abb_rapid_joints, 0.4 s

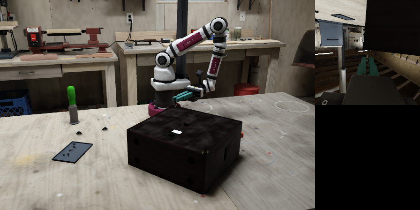R joints -56 51 141 -98 100 -20, 254 -19 167, 53 -85 -3, 85 53 0, 6. Camera 1333 -389 553, -91 24 -34, 26 97 0
MoveAbsJ [-56.4,51.2,140.6,-97.5,100.2,-19.8], vmax, fine, tool0;
g_MoveTo 6.0;

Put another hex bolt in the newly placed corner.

MoveAbsJ [-57.1,51.9,140.3,-96.6,99.4,-18.7], vmax, fine, tool0;
g_MoveTo 0.0;
